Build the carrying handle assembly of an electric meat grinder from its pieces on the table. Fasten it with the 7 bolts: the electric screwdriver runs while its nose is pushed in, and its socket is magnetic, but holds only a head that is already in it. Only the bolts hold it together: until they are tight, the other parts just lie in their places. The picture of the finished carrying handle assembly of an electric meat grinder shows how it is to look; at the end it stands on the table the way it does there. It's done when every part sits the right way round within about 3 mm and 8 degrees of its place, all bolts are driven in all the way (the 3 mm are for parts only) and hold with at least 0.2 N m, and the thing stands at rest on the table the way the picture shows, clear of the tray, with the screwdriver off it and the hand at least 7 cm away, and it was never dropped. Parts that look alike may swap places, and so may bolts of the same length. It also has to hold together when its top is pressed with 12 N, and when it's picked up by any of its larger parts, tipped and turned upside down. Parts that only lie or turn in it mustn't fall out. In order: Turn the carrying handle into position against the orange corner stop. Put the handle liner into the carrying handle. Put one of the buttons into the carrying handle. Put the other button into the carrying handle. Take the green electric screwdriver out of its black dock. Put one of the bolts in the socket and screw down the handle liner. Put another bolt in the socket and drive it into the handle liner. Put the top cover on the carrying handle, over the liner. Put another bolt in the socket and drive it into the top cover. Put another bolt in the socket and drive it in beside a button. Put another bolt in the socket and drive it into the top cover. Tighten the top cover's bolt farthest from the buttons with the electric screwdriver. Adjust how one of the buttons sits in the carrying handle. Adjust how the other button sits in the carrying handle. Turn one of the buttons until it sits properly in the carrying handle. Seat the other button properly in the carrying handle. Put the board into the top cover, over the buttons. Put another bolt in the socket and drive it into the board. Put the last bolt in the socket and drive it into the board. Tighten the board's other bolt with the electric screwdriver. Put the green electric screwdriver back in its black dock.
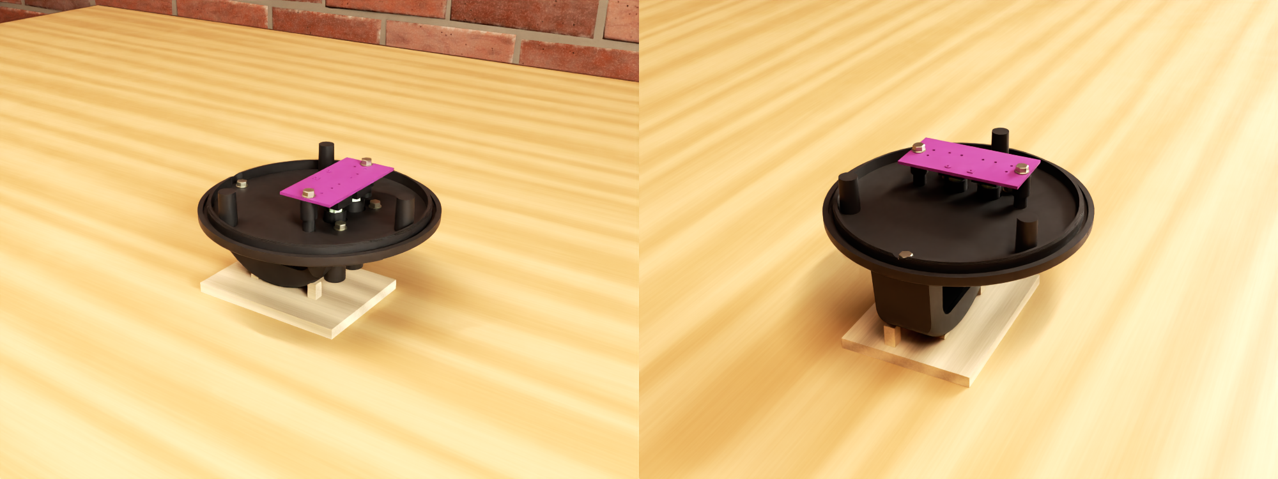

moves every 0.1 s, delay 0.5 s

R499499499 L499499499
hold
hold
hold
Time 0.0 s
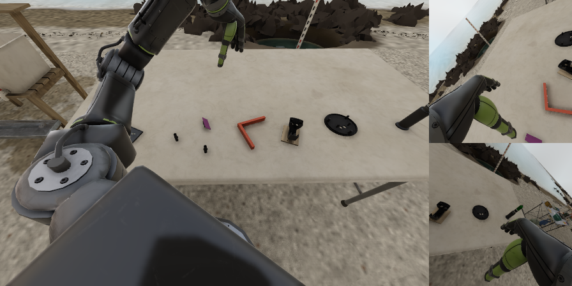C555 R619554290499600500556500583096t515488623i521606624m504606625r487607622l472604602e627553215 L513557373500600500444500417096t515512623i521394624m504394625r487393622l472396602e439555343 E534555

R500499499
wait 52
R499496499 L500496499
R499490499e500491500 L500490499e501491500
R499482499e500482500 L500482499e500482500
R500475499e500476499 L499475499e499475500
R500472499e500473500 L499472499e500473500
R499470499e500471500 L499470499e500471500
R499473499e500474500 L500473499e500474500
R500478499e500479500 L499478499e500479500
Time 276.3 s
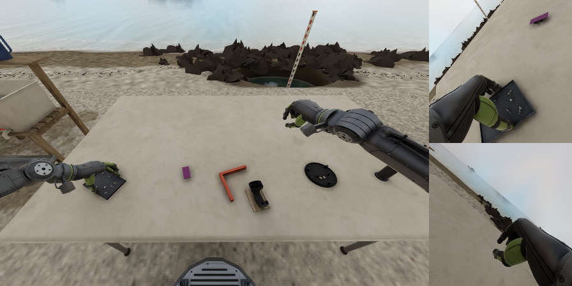C545 R565590365487587548478450584005t515533624i516562625m506544574r490541566l479539559e625574263 L385645332500600500448500415081t513500625i520405627m504402625r487403621l472403606e364560248 E500545

L504502496
L502502497499501499500
hold
hold
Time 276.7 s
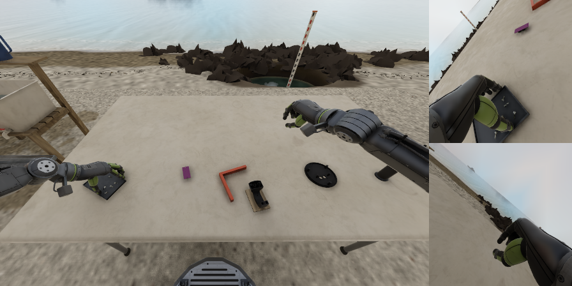C545 R565590365487587548478450584005t515533624i516562625m506544574r490541566l479539559e625574263 L390645330500600500434500425082t513500625i520405627m504402625r487403621l472403606e365561249 E500545

hold
hold
hold
hold
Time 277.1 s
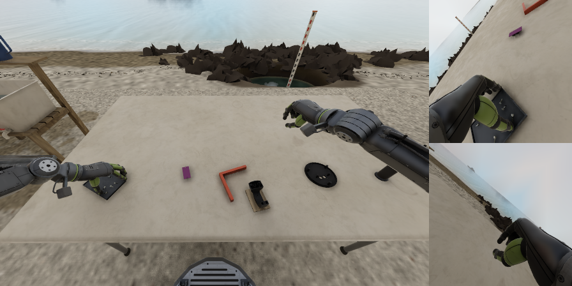C545 R565590365487587548478450584005t515533624i516562625m506544574r490541566l479539559e624574263 L391645330500600500431500427081t513500625i520405627m504402625r487403621l472402606e365561249 E500545

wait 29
Lt502494500i500500499
L501500498t502487501i500504500m500502500
L501497498t502483500i500503500m500503500
L500491499t501494500i501499499m500502500
L499484501t500512500i501491498m500496500r500495500l500497498
L497479504500498500500t500525498i501484496m500490500r500491500l500493496
L493477509500495499500t500522497i501485496m500490500r500492500
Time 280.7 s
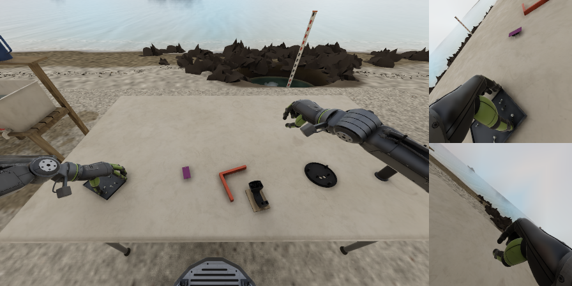C545 R565590365487587548478450584005t515533624i516562625m506544574r490541566l479539559e624574263 L392645330500600500431500427075t514495626i520406627m504402625r487403621l472402606e365561249 E500545

L486482519499491498500l501498499
L479490528498487498500l501500500
L476497532498485498500i500497499
L476502530498485498500l500499500
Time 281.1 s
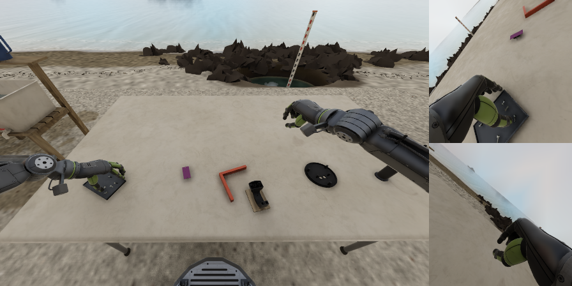C545 R565590365487587548478450584005t515533624i516562625m506544574r490541566l479539559e625574263 L391640330501600499432500427083t515500626i521404627m504400625r487398621l472399604e365560247 E500545

L482502523499488498500e506499521
L490500514500492499500
L495498506
hold
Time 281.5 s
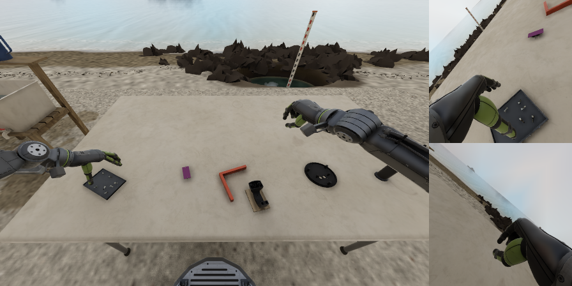C545 R565590365487587548478450584005t515533624i516562625m506544574r490541566l479539559e625574263 L383635341504600497446500416096t515512623i521396625m504394625r487394621l473397603e366560254 E500545

hold
hold
L501499499500500500500
hold
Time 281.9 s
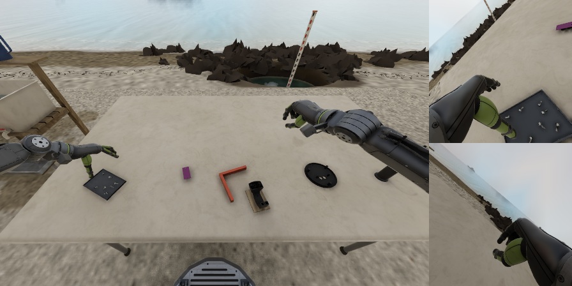C545 R572583365487587548478450584005t515533624i516562625m506544574r490541566l479539559e631567263 L384629349507600497457500410096t515512623i521394624m504394625r487394621l473397603e374553261 E500545

Li498500500m500513500r500505501
Li496500500m500539491r500531499l500513505
Li495500500m501556468r502560476l504545501
Li496500500m502546454r502556455l507562476
Lm502522460r499531452l505546453
Lm501506480r500507469l501517457
Lm501501493r501501487
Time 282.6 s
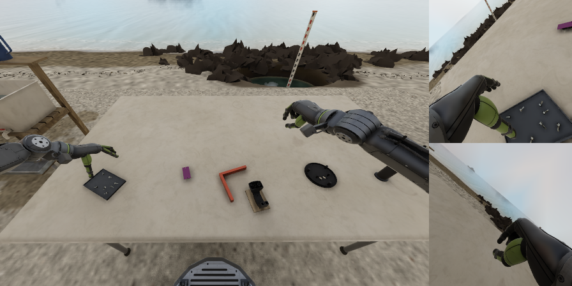C545 R571583365487587548478450584005t515533624i516562625m506544574r490541566l479539559e631567263 L384629349506600497457500410096t515512623i520394624m504402625r487397622l473398603e374553261 E500545

Ll501500496
Lm500500499r501500498l501500498
Lt500495502i500510502l501499498
Lt500489501i500517499
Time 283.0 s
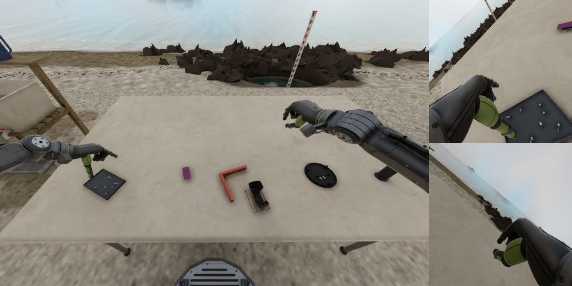C545 R571583365487587548478450584005t515533624i516562625m506544574r490541566l479539559e631567263 L384629349506600497457500410072t515512623i516395624m506456578r489459575l479463573e374553261 E500545

Lt500488501i500516497
Lt500489499i500512489
Lt500490493i501512484
Lt500488486i501510487
